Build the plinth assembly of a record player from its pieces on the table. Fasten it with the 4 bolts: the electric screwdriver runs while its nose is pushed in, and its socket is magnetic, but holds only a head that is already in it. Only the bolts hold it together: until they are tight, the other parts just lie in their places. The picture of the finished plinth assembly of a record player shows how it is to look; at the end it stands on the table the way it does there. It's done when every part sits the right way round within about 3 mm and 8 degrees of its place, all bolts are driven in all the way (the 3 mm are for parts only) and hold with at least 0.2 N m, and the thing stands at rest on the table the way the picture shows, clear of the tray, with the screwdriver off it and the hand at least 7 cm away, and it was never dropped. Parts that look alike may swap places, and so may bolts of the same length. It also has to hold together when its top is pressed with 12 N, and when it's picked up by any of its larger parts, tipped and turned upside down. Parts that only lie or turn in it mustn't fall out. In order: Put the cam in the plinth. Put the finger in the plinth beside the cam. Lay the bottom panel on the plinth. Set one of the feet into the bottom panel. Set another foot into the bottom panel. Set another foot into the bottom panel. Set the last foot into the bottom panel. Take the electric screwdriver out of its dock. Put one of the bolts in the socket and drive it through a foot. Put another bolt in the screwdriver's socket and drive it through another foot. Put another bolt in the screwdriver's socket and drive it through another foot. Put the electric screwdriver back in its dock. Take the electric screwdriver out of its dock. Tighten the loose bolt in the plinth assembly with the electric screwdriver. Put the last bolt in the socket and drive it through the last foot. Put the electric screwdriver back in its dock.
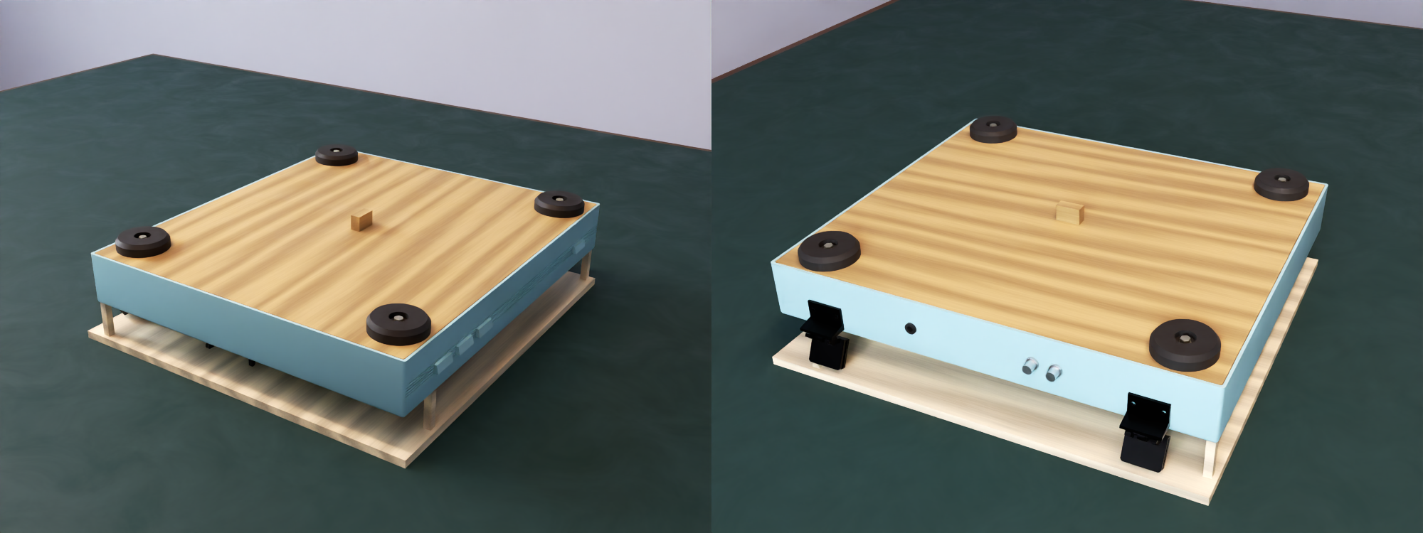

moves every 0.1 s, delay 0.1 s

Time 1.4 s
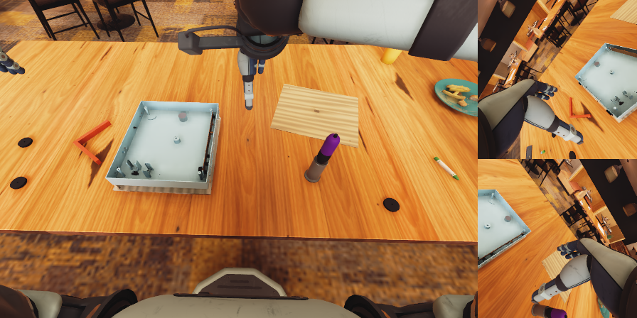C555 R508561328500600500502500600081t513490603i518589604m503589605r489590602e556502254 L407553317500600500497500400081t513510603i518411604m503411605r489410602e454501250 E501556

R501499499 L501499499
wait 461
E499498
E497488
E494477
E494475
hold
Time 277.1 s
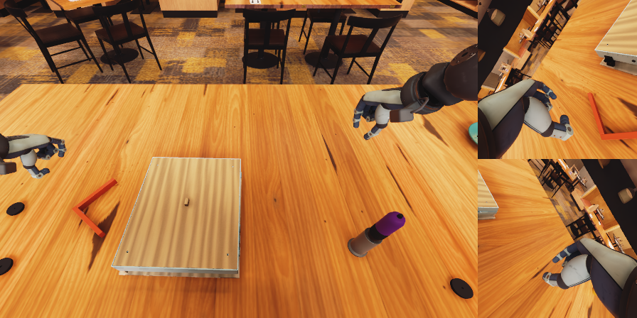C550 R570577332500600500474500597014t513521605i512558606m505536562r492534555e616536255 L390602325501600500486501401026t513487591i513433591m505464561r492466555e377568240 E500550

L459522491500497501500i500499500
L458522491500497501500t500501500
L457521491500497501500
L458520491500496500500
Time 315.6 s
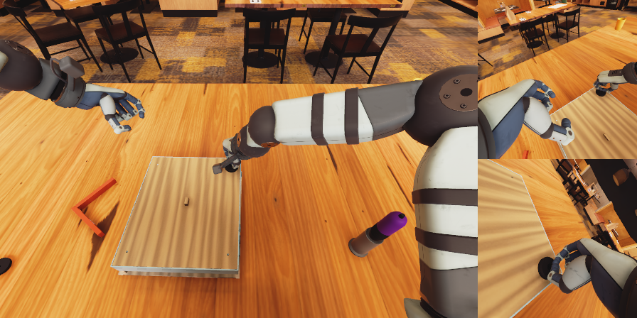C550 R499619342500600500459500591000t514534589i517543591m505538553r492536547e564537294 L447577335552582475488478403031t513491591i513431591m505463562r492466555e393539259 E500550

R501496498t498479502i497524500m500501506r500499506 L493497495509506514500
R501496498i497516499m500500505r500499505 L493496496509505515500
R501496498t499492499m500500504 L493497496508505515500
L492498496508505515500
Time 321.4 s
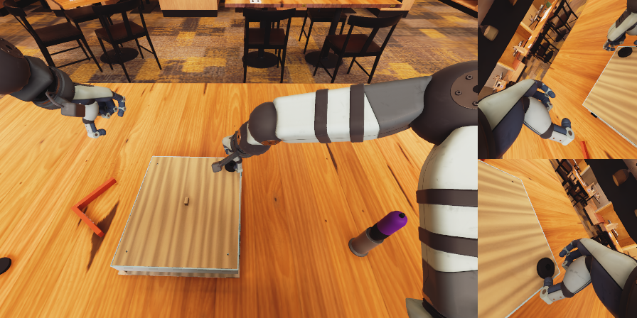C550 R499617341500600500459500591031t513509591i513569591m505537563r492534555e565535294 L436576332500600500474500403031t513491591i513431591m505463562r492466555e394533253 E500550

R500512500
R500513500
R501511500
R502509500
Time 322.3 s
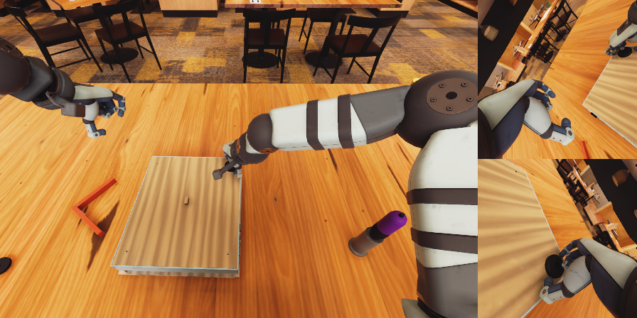C550 R498624342500600501459499591031t513510591i513569591m505537563r492534555e563539296 L436576332500600500474500403031t513491591i513431591m505463562r492466555e394533253 E500550

Rt501506500i501495500
Ri501495500
hold
Rt500501500i500499500m500500499
Rt500503499i500497499m500500497r500500498
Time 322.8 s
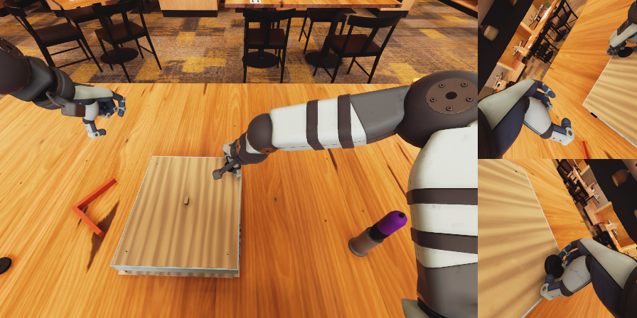C550 R498624342500600501459499591024t514514591i514563591m505537562r492534555e563539296 L436576332500600500474500403031t513491591i513431591m505463562r492466555e394533253 E500550

Ri500496499
Rt500505499i501495499m500500497r500500497
R501497498m500500497
R501494498r500500498
R503491500m500500497r500500498
R505492501r500500498
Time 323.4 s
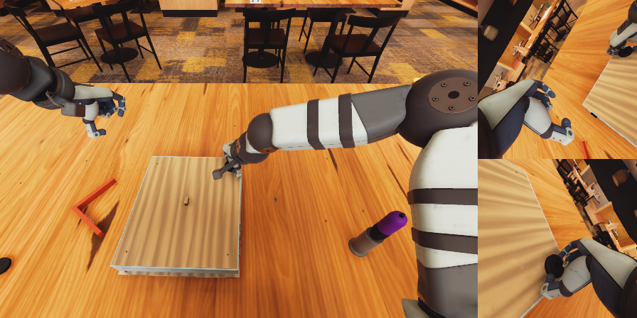C550 R498623341500600500459500591023t513515590i514563591m505537558r492534552e563538295 L436576332500600500474500403031t513491591i513431591m505463562r492466555e394533253 E500550

R505495500m500500498r500500498
Rm500500498r500500498
R501499499m500500498r500501498
Rm500500498
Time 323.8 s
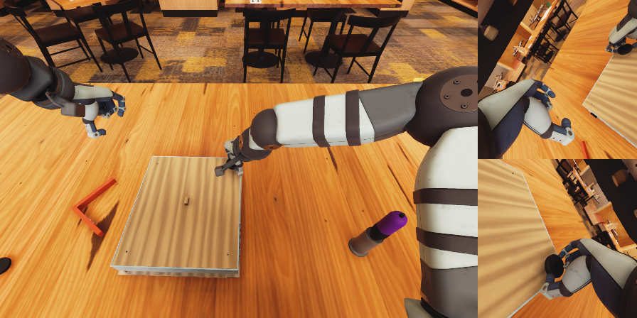C550 R500621342500600500459500591023t513515590i514563591m505537555r492534549e565537295 L436576332500600500474500403031t513491591i513431591m505463562r492466555e394533253 E500550

Rm500501498r500501499
Rr500501499
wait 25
Rt501504500
hold
hold
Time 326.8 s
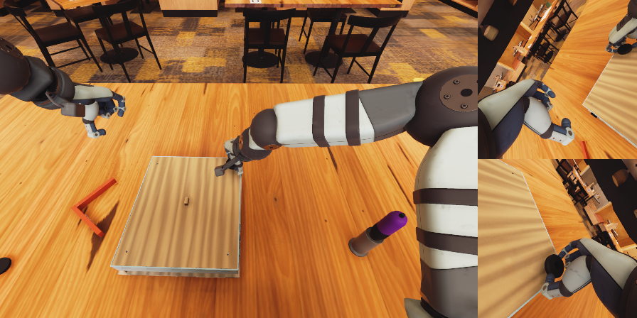C550 R500621342500600500459500591023t514515590i514563591m505538553r492536547e565537295 L436576332500600500474500403031t513491591i513431591m505463562r492466555e394533253 E500550

Rt500504499
Ri500495499
hold
hold
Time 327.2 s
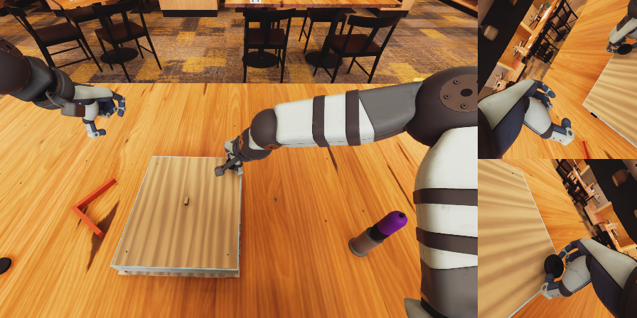C550 R500621342500600500459500591023t514515591i514563591m505538553r492536547e565537295 L436576332500600500474500403031t513491591i513431591m505463562r492466555e394533253 E500550

hold
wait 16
Rt499504499
hold
hold
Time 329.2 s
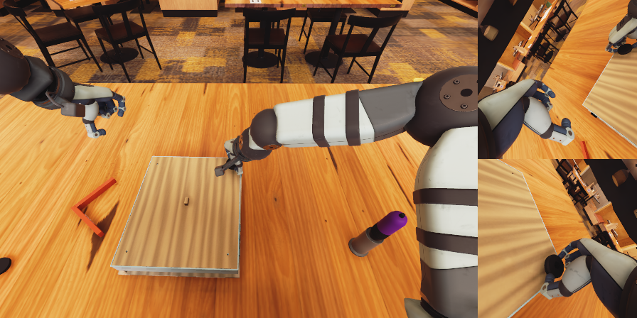C550 R500621342500600500459500591023t514515591i514563591m505538553r492536547e565537295 L436576332500600500474500403031t513491591i513431591m505463562r492466555e394533253 E500550

hold
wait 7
R500501500499500500500
R500504501
R500506502499500501500
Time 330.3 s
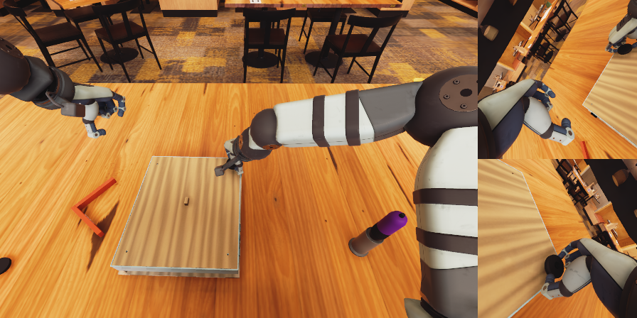C550 R500621342500600500459500591023t513515591i514563591m505538553r492536547e565538295 L436576332500600500474500403031t513491591i513431591m505463562r492466555e394533253 E500550

R501506501
hold
hold
hold
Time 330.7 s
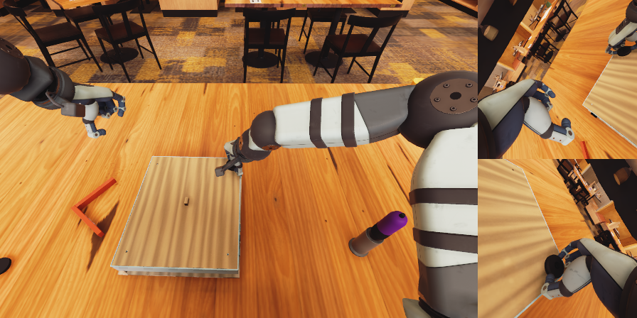C550 R499623342499600499459501591023t513515591i514563591m505538553r492536547e564539296 L436576332500600500474500403031t513491591i513431591m505463562r492466555e394533253 E500550

R501500499
hold
Rt500503499i500496499
Rt500501500i500499500
Rt500499500i500501500
hold
Rt500499500i500501500
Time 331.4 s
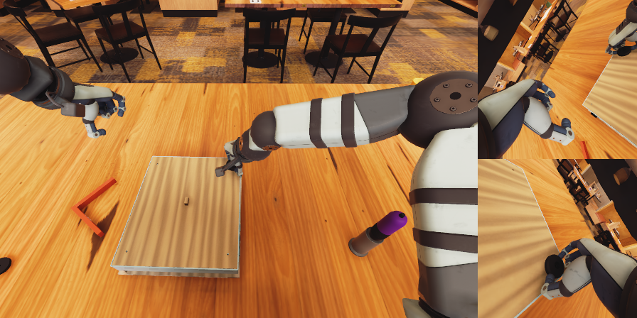C550 R499624343499600499459501591024t513514591i513564591m505538553r492536547e564539296 L436576332500600500474500403031t513491591i513431591m505463562r492466555e394533253 E500550

Rt500498500i500501500
Rt500496500i500504500
Rt499494500i499506500m500499503r500499503
Rt497496500i499506500m500500505r500499504
Rt499497500i499505500m500500505r500499504
R501498499i500501500m500500505r500499505
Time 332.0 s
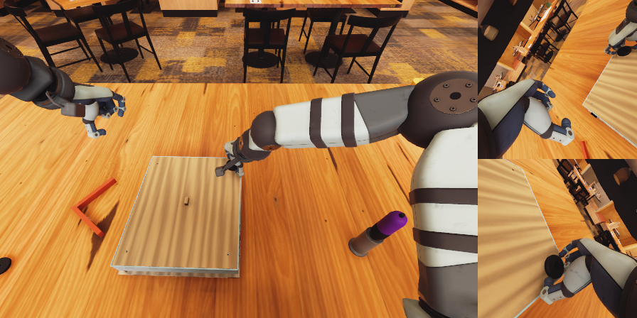C550 R499623343499600499459501591032t512509591i513569591m505537555r492535550e565539296 L436576332500600500474500403031t513491591i513431591m505463562r492466555e394533253 E500550

R501491499t501499500i500499500m500499504r500499504
R503482499t501500500m500499504
R511477497500501500500t501501500r500500502
R521476495e521489490
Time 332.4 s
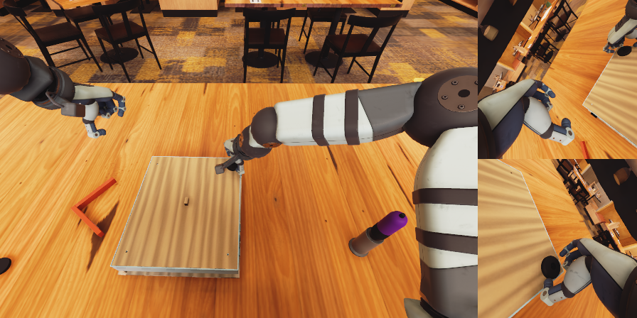C550 R500620342500600499459501591033t512508591i513570591m505537561r492534554e565537294 L436576332500600500474500403031t513491591i513431591m505463562r492466555e394533253 E500550

R532475493500502500500t500501500
R541474493500503500500
R546474493500503500500
R546474493500502500500
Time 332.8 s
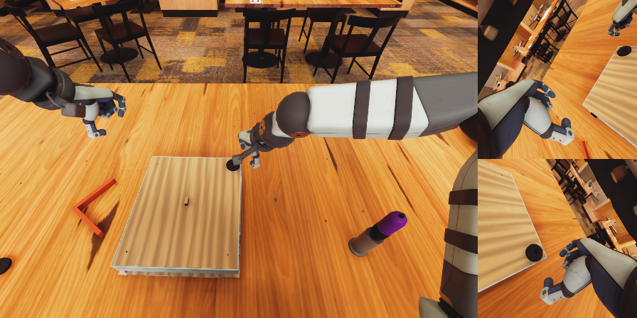C550 R512610340500600499462501592032t512509591i513570591m505537562r492534556e577532288 L437576332500600500474500403031t513491591i513431591m505463562r492466555e394533253 E500550

R545474494500502500500
R545474494500503500500e535499474
R544475493500503499500
R543475492500503499500
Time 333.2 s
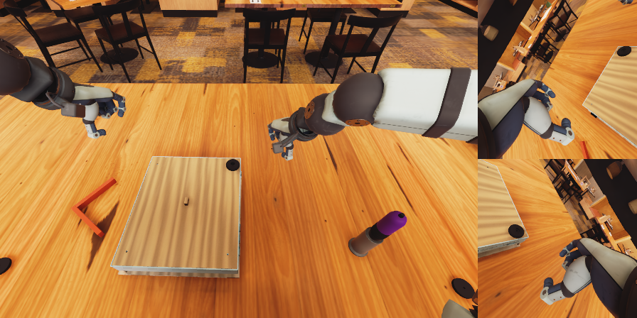C550 R531599338499600499465500594032t512509591i513570591m505537562r492534556e593529277 L436576332500600500474500403031t513491591i513431591m505463562r492466555e394533253 E500550

R544474492500503500500
R545473492500503500500
R544474493500503500500
R542475494500503499500e519508478
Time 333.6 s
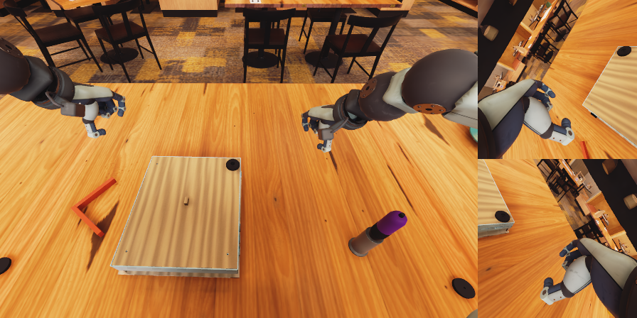C550 R549588335499600500469500595032t512509591i513570591m505537562r492534556e606530264 L436576332500600500474500403031t513491591i513431591m505463562r492466555e394533253 E500550

R540477493500502499500
R536480493500502499500
R527485494
R518490496500501500500
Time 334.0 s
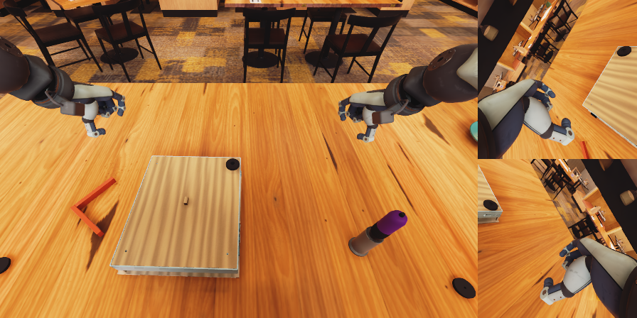C550 R566578333500600500472500596032t512509591i513570591m505537562r492534556e613533255 L436575332500600500474500403031t513491591i513431591m505463562r492466555e394533253 E500550

R509495498500501500500
hold
hold
hold
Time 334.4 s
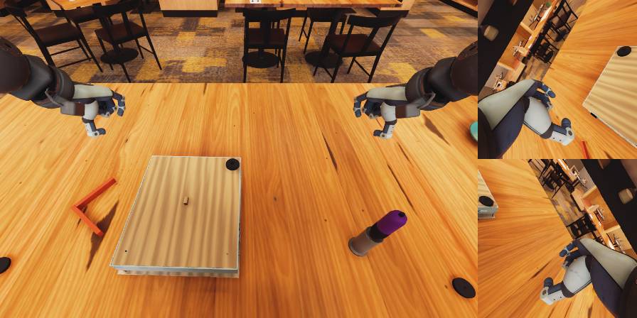C550 R571576332500600500474500596032t512509591i513570591m505537562r492534556e614533253 L436575332500600500474500403031t513491591i513431591m505463562r492466555e394533253 E500550

hold
hold
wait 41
B499501500
B496506500
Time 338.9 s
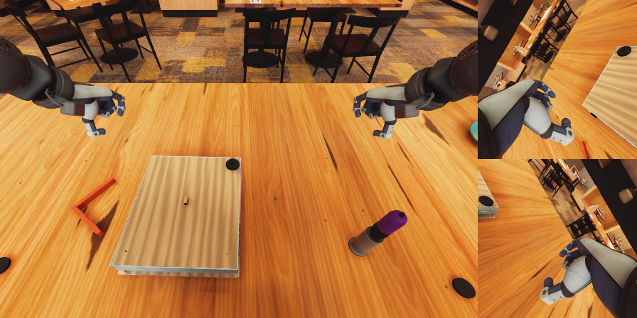C550 R571576332500600500474500597032t512509591i513570591m505537562r492534556e614533253 L436575332500600500474500403031t513491591i513431591m505463562r492466555e394533253 E500550

B491514500
B486522500
B480530500
B476538500
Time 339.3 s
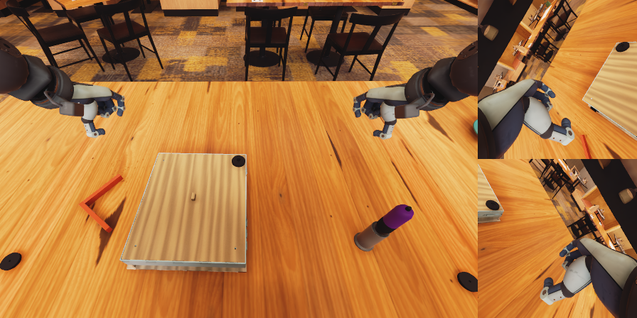C550 R571576332500600500474500596032t512509591i513570591m505537562r492534556e615533253 L436575332500600500474499403031t513491591i513431591m505463562r492466555e394533253 E500550

B472544500
B468549500
B465554499
B463557499
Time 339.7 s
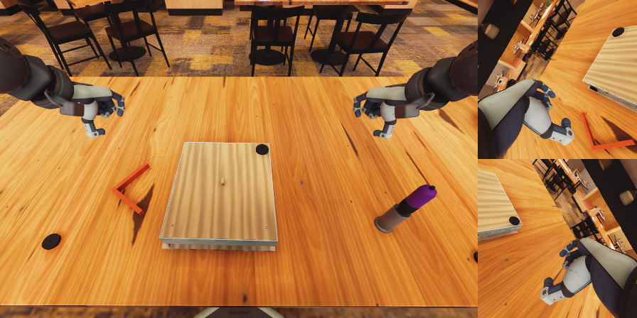C550 R571576332500600500474500596032t512509591i513570591m505537562r492534556e617533254 L436575332500600499474499403031t513491591i513431591m505463562r492466555e396533254 E500550

B462558500
B462559500
B462559500
B463557500
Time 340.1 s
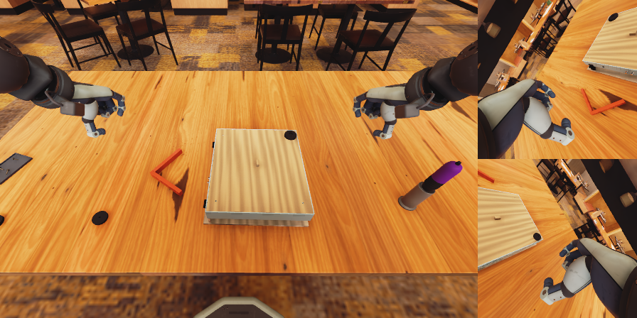C550 R571576332500600500474500597032t512509591i513570591m505537562r492534556e617533255 L436575332500600500474500403031t513491591i513431591m505463562r492466555e397533255 E500550

B465554500
B468550499
B471544499
B475538500
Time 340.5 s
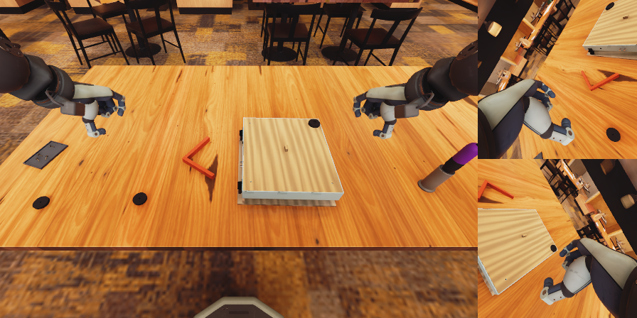C550 R571576332500600500474500597032t512509591i513570591m505537562r492534556e617533255 L437575333500600500474500403031t513491591i513431591m505463562r492466555e397533255 E500550

B480531500
B485524500
B490516500
hold
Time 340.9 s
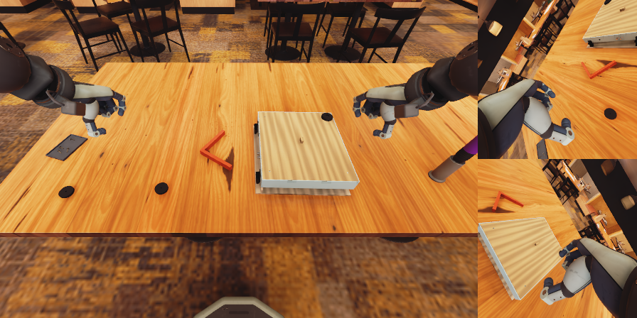C550 R571576332500600500474500597032t512509591i513570591m505537562r492534556e616533254 L437575333500600500474500403031t513491591i513431591m505463562r492466555e396532255 E500550

hold
hold
hold
hold
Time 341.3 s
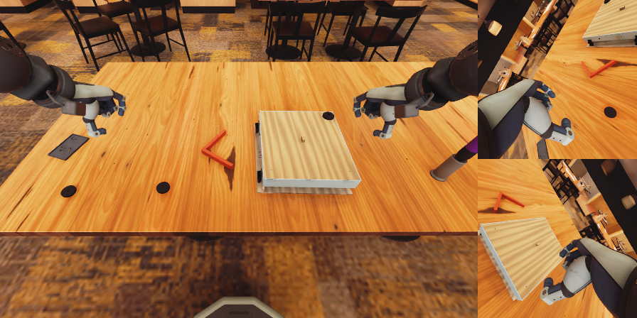C550 R571576332500600500474500597032t512509591i513570591m505537562r492534556e614533252 L436575332500600499474499403031t513491591i513431591m505463562r492466555e393532253 E500550

hold
hold
hold
hold
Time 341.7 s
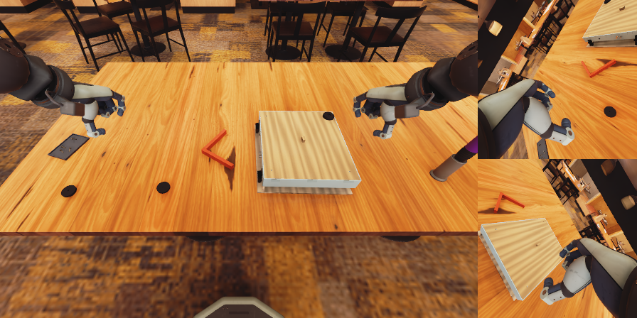C550 R571576332500600500474500597032t512509591i513570591m505537562r492534556e614533253 L436575332500600500474500403031t513491591i513431591m505463562r492466555e394533253 E500550

hold
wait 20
L497502499
L492506498500499500500
L483513498500498500500
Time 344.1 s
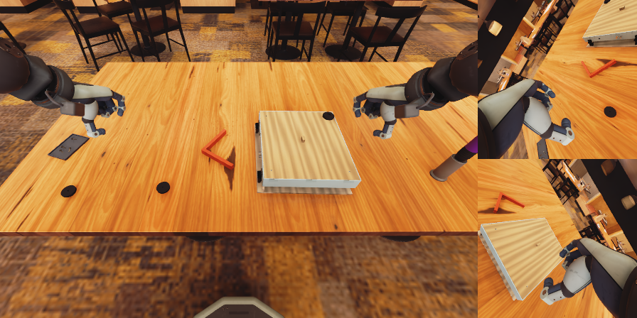C550 R571576332500600500474500597032t512509591i513570591m505537562r492534556e614533253 L436576332500600500474500403031t513491591i513431591m505463562r492466555e393533253 E500550

L473522497500497500500
L467528497500496500500
L463530497501495500500
L462531497501495500500
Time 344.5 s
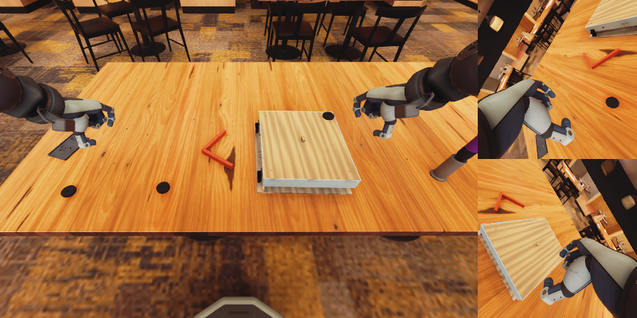C550 R571576332500600500474500596032t512509591i513570591m505537562r492534556e614533253 L426584332500600499478499402031t513491591i513431591m505463562r492466555e388540250 E500550

L462530497500496500500
L462529497500496500500e486533493
L462530497500495500500
L462531497500495501500
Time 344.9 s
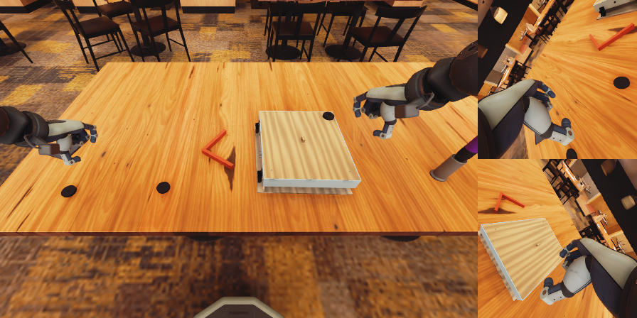C550 R571576332500600500474500596032t512509591i513570591m505537562r492534556e614533253 L410597331501600500485500401031t513491591i513431591m505463562r492466555e381554246 E500550

L462531498500495501500
L462532498500495500500
L462532498500495500500
L462532498500495500500
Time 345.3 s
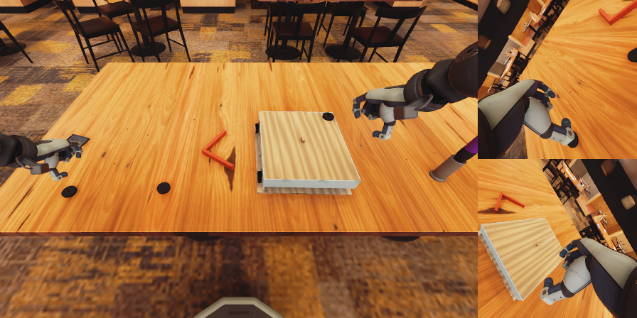C550 R571576332500600500474500596032t512509591i513570591m505537562r492534556e615533253 L393611331500600500492500400031t513491591i513431591m505463562r492466555e378566242 E500550

L462532498501496501500
L466530498501496501500
L474528498
L484524499500498500500
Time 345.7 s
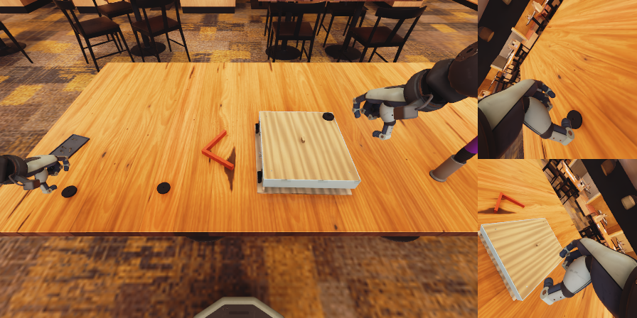C550 R571576332500600500474500596032t512509591i513570591m505537562r492534556e615533253 L377625330500600500499500400031t513491591i513431591m505463562r492466555e377573239 E500550

L493520499
L499513500
L501505500
hold
